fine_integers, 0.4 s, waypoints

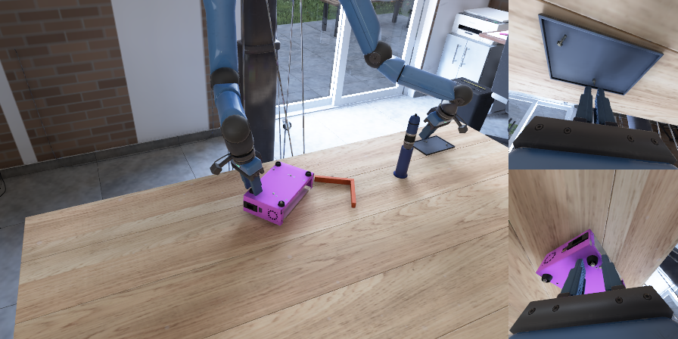R 488 -260 843, -6 25 -97, -96 -27 -1, 32. L 353 525 793, -42 -5 -91, 13 -99 -1, 10. Base. Camera 1356 -606 1547, -77 31 -56, 37 93 0
48750,-25952,84299,-23651,17837,3046,3165,35337,52459,79308,30393,2024,-6687,1007,0,0,0

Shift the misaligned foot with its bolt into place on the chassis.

48779,-25945,84269,-23649,17834,3026,0,35345,52462,79304,30396,2029,-6687,1007,0,-3,1
